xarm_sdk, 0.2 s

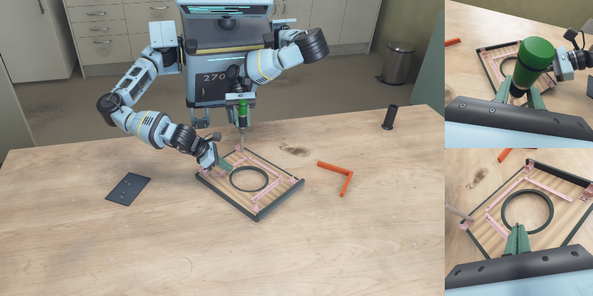R 531 -75 58, 6 72 -69, 100 -8 1, 2. L 416 2 159, 83 -8 -55, -9 -100 0, 31. Base. Camera 1480 -264 876, -79 14 -60, 18 98 -1
right.set_servo_cartesian([531.0, -74.7, 58.0, 179.4, -46.2, 86.0])
right.set_gripper_position(12)
left.set_servo_cartesian([416.5, 2.1, 158.6, -179.8, -56.7, -5.5])
left.set_gripper_position(239)
base.move(0.0, 0.0, 0.0)

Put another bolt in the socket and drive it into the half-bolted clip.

right.set_servo_cartesian([530.9, -69.5, 42.0, 180.1, -46.2, 84.8])
right.set_gripper_position(3)
left.set_servo_cartesian([416.4, 2.1, 158.2, -179.7, -56.4, -5.6])
left.set_gripper_position(0)
base.move(0.0, 0.2, 0.0)
